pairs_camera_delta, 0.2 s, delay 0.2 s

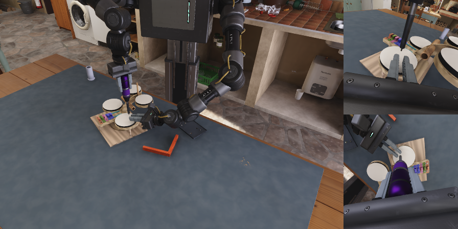R -204 -119 1045, -1 79 62, -82 35 -46, 35. L -186 14 1144, -92 -3 40, 34 -58 74, 10. Camera 823, 0 -78 -62

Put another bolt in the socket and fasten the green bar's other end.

R: position x=-62 y=-2 z=+6 rotation rx=+0.0 ry=+0.0 rz=+0.0 grip=-10 | L: position x=-1 y=+5 z=+3 rotation rx=-0.1 ry=+0.0 rz=+0.0 grip=+1
